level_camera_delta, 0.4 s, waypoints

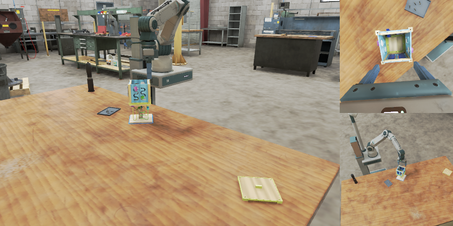R -100 241 1174, 0 100 0, -9 0 100, 96. Base. Camera 1231, 0 35 94, 100 0 0

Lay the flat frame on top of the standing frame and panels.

R501485501500500500500 B500500500
